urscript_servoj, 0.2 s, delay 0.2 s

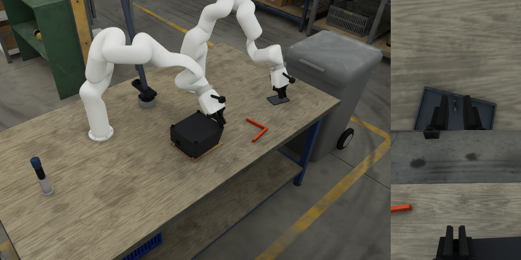R joints 35 21 16 115 -83 39 116, 510 85 151, 74 3 -67, 1 -100 -4, 6. L joints -12 19 -23 131 68 25 -99, 483 612 56, 45 -4 -89, -7 -100 0, 18. Camera 1377 -847 1172, -57 50 -65, 66 75 1
servoj([0.6112, 0.3584, 0.2839, 2.0130, -1.4470, 0.6720, 2.0269]) # right
rq_move(237) # right
servoj([-0.2177, 0.3276, -0.4005, 2.2819, 1.1897, 0.4351, -1.7234]) # left
rq_move(204) # left

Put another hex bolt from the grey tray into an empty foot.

servoj([0.6161, 0.3655, 0.2838, 2.0124, -1.4548, 0.6745, 2.0388]) # right
rq_move(255) # right
